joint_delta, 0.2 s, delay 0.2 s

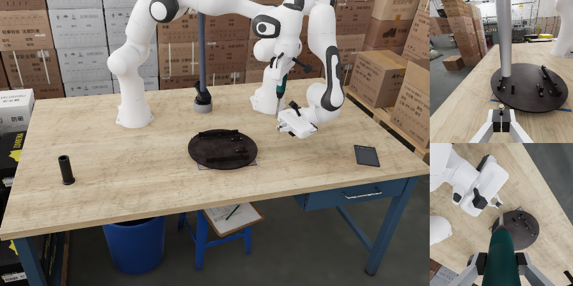R joints 56 26 -2 80 1 74 6, 462 205 358, 1 1 -100, 75 -67 0, 36. L joints -9 20 1 145 86 80 11, 467 230 132, 13 -97 -18, -99 -12 -7, 2. Camera 1710 -426 961, -80 23 -56, 26 97 4

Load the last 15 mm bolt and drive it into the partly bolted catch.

R500500500499500501500491 L502503511507520517530498
